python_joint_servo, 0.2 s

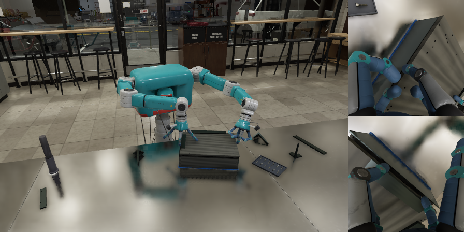R joints 96 32 -81 76 96 -87 -88, 525 -86 102, 0 -5 -100, -87 49 -2, 79, tips 0 -44 123, 92 0 112, 0 49 124, -91 0 113. L joints 81 36 -58 44 -84 73 -14, 678 191 97, 20 -41 -89, 79 -46 40, 6, tips 0 0 123, 19 0 91, 0 -19 91, -19 0 91. Torso joints 338. Base. Camera 1509 -530 793, -83 34 -45, 40 92 -3
right.servo_j([1.676, 0.561, -1.422, 1.324, 1.680, -1.516, -1.537])
right.gripper.move(0.079)
right.move_thumb(0.000, -0.044, 0.123)
right.move_index(0.092, 0.000, 0.112)
right.move_middle(0.000, 0.049, 0.124)
right.move_ring(-0.091, 0.000, 0.113)
left.servo_j([1.410, 0.631, -1.007, 0.771, -1.468, 1.272, -0.236])
left.gripper.move(0.006)
left.move_thumb(0.000, 0.000, 0.123)
left.move_index(0.019, 0.000, 0.091)
left.move_middle(0.000, -0.019, 0.091)
left.move_ring(-0.019, 0.000, 0.091)
torso.move(0.338)
base.move(0.000, 0.000, 0.000)

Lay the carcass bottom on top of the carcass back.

right.servo_j([1.684, 0.548, -1.413, 1.308, 1.676, -1.494, -1.510])
right.move_thumb(0.000, -0.047, 0.123)
right.move_index(0.095, 0.000, 0.109)
right.move_middle(0.000, 0.046, 0.123)
right.move_ring(-0.095, 0.000, 0.110)
left.servo_j([1.408, 0.619, -1.001, 0.797, -1.447, 1.277, -0.228])
left.gripper.move(0.008)
left.move_thumb(0.000, 0.002, 0.124)
